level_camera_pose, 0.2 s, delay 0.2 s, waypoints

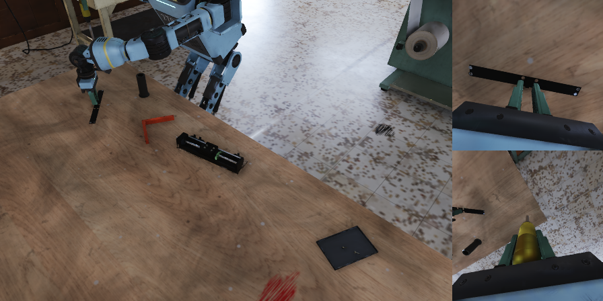R -644 577 1581, 0 100 0, -44 0 90, 35. L -565 847 1220, 0 100 0, 10 0 -99, 19. Base. Camera 879, 0 68 73, 100 -1 0
R339644645500600500456500590035 L359712555500600500510500401019 B500500500

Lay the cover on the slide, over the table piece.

R339644645500600500456500590025 L359714555500600500511500401019
